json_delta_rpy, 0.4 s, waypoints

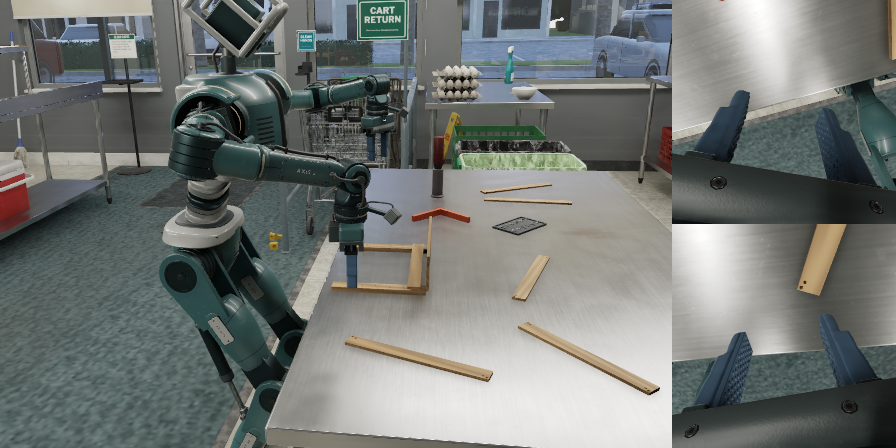R 374 -366 135, 0 1 -100, 12 -99 -1, 56. L 372 334 234, 1 0 -100, -51 -86 0, 55. Base. Camera 518 -1514 631, -14 94 -32, 99 14 -2

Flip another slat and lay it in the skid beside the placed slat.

{"right": {"position": {"x": 1.3, "y": -36.2, "z": -80.6}, "rotation": {"roll": -0.4, "pitch": -0.2, "yaw": -28.2}}}
